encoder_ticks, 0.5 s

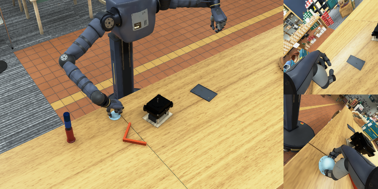R joints 12 66 -25 86 105 -76 -91, 409 -405 20, 0 0 -100, 3 100 0, 36, tips 15 19 124, 24 70 126, 6 70 125, -10 40 58, -21 40 53. L joints 77 62 -44 116 77 -94 33, 499 272 375, 0 0 -100, -97 25 0, 4, tips 18 -33 107, 18 -61 108, 6 -43 74, -10 -40 66, -21 -39 60. Torso joints 679. Base. Camera 1607 -1094 1415, -60 44 -67, 60 80 -1
2189,2801,1768,3028,3241,1185,1013,36,15,19,124,24,70,126,6,70,125,-10,40,58,-21,40,53,2919,2751,1553,3366,2928,983,2418,4,18,-33,107,18,-61,108,6,-43,74,-10,-40,66,-21,-39,60,679,0,0,2048

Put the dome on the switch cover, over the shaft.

2199,2831,1762,3052,3266,1185,1028,21,15,31,122,23,64,124,6,65,123,-10,43,56,-21,42,51,2918,2752,1553,3366,2927,984,2418,3,18,-33,107,18,-60,108,6,-43,74,-10,-40,65,-21,-39,59,680,0,0,2048
